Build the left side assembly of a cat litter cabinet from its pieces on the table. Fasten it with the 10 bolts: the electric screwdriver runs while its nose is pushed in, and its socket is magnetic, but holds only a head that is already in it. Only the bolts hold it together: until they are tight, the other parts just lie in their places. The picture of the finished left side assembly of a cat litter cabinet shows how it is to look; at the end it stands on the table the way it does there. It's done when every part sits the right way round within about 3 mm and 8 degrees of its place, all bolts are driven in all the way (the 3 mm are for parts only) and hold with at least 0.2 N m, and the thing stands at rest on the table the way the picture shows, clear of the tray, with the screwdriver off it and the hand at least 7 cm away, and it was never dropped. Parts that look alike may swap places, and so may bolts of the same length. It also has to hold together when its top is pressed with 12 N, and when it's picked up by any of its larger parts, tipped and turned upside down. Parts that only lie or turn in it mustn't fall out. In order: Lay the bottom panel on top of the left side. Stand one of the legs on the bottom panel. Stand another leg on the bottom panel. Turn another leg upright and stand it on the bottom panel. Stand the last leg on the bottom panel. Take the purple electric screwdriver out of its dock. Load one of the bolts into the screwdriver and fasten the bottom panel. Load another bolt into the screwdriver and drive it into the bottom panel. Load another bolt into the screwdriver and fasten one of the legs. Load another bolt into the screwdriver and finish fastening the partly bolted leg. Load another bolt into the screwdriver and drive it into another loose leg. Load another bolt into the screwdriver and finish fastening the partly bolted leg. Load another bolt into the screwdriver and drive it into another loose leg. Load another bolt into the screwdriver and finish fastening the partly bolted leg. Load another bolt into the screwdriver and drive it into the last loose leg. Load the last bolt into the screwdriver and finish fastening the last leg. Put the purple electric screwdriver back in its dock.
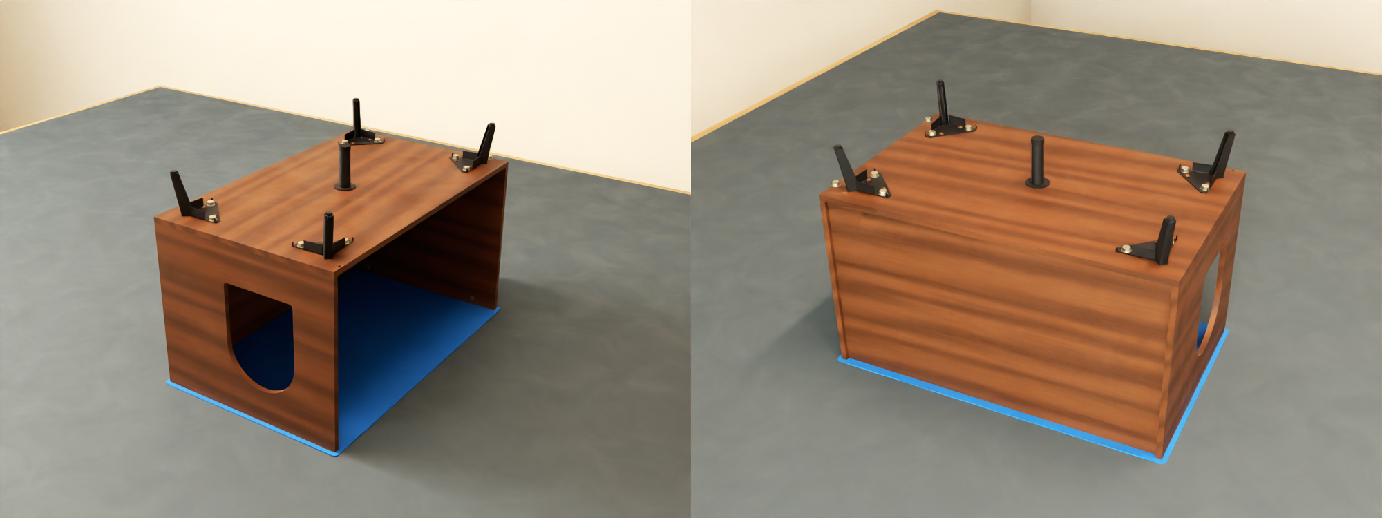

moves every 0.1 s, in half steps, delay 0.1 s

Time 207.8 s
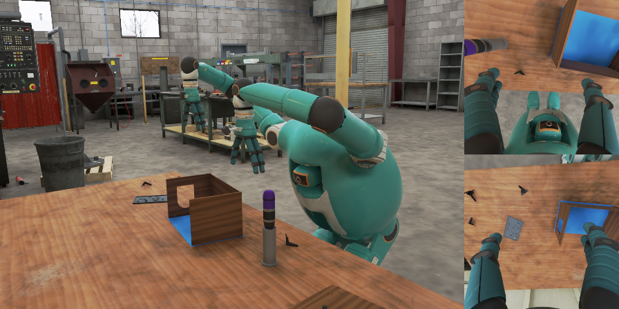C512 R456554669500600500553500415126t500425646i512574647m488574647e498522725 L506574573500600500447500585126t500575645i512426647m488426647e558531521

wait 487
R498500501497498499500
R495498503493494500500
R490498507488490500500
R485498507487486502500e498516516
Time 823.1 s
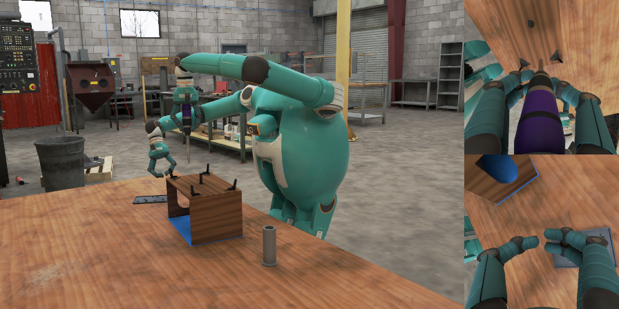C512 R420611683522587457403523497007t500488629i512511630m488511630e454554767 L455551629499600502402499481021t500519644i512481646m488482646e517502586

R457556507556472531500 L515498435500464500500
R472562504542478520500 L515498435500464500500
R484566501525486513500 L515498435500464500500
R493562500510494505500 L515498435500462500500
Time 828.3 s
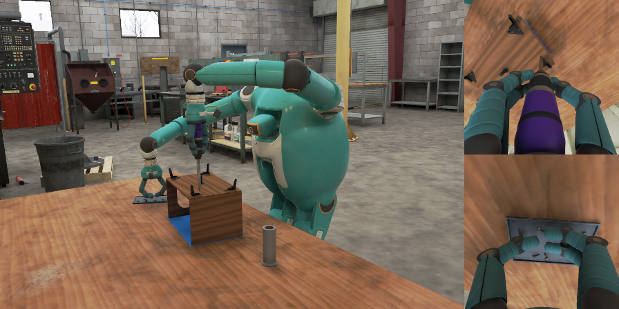C512 R409634686503600503402503479007t500488629i512511630m488511630e447559746 L468562576498600500468500405021t500519644i512481646m488482646e542506558

hold
hold
hold
hold
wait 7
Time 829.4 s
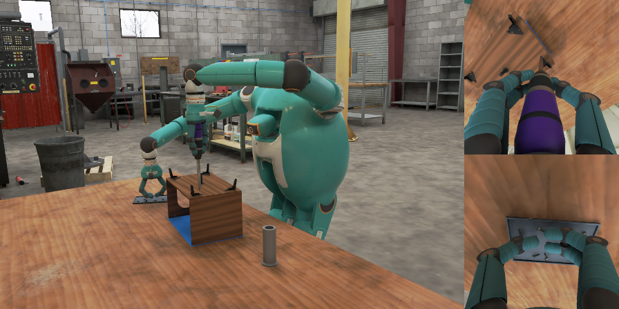C512 R409634686503600503402503479007t500488629i512511630m488511630e447559746 L468562576498600500468500405021t500519644i512481646m488482646e542506558

hold
R498506501 L502500499
R497514502 L505504497
R499516503 L504506495
R501514502 L502506496
R500514500 L499504498
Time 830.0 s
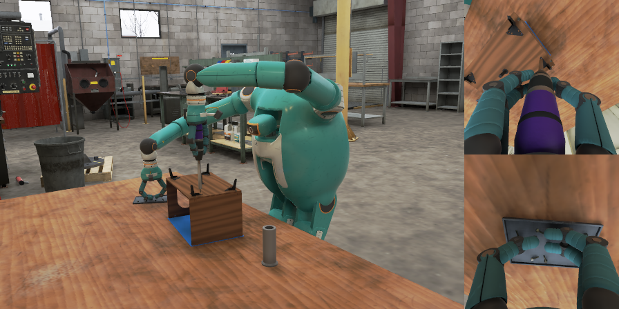C512 R409637686503600503402503479007t500488629i512511630m488511630e447560745 L469563575498600500468500405021t500519644i512481646m488482646e543507558

R497514499 L500504500
R499508498
hold
hold
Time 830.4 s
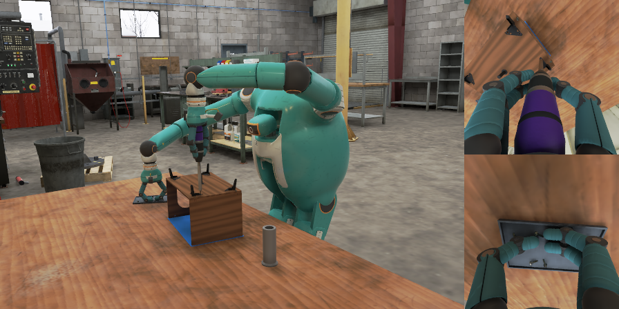C512 R408639686503600503402503479006t500488629i512511630m488511630e447561745 L469564575498600500468500405021t500519644i512481646m488482646e543507558

Ri500501502
hold
Ri500502502m500501501
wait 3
Ri500503502
hold
Ri500503503
hold
L500500500
L499502498
Ri500504503m500500501 L499502498
L500502500
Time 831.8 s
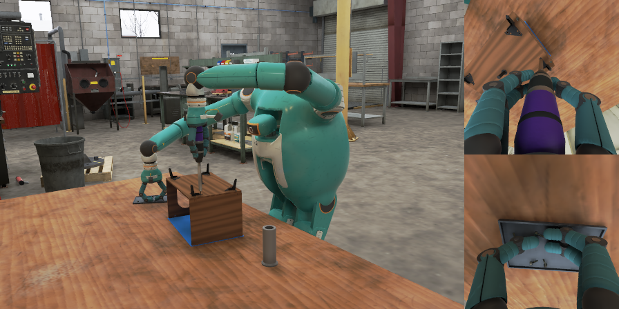C512 R408639686502600503402503479007t500488629i512511630m488512630e447561745 L469564575498600500468500405021t500519644i512481646m488482646e543507558

L500504500
L500506500
hold
Rm500501501
